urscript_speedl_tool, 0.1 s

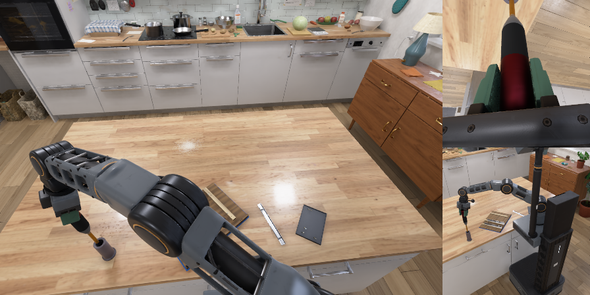R -416 533 311, -22 96 -15, 59 1 -81, 35. Base. Camera 829, 0 68 73, 100 0 0

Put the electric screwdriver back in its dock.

speedl(in_tool([0.017, -0.003, 0.045, 0.00, 0.00, 0.00]), a=5)
rq_move(255)
set_base([0.000, 0.000, 0.00])
